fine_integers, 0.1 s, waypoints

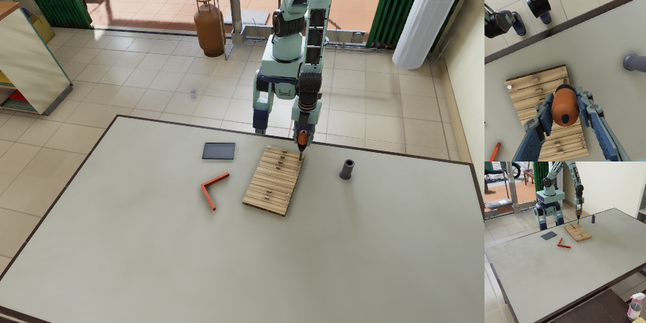R 430 127 157, 0 1 -100, 13 99 1, 37. Base. Camera 1201 130 1025, -57 -20 -80, -23 97 -8
42953,12666,15719,2106,31328,194,3675,0,0,0

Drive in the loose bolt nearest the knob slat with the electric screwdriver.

42936,12764,15471,2108,31303,139,2709,3,1,-1
